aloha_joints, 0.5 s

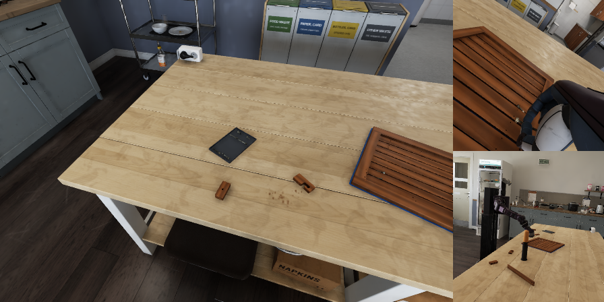R joints 81 68 -98 62 91 -35 18, 565 -491 825, 6 12 -99, 95 -32 2, 0, tips 15 32 90, 16 42 92, 5 38 55, -8 35 48, -18 35 44. Torso joints 585. Base. Head 16 47. Camera 127 19 1306, 65 19 -73, 28 -96 0
[1.411, 1.181, -1.711, 1.089, 1.590, -0.609, 0.316, 0.00, 0.015, 0.032, 0.090, 0.016, 0.042, 0.092, 0.005, 0.038, 0.055, -0.008, 0.035, 0.048, -0.018, 0.035, 0.044, 0.585, 0.000, 0.000, 0.000, 0.286, 0.820]

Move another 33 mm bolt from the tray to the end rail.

[1.282, 1.118, -1.685, 0.975, 1.672, -0.513, 0.236, 0.00, 0.016, 0.035, 0.089, 0.016, 0.039, 0.090, 0.005, 0.038, 0.054, -0.008, 0.035, 0.049, -0.018, 0.034, 0.044, 0.585, 0.000, 0.000, 0.000, 0.286, 0.820]
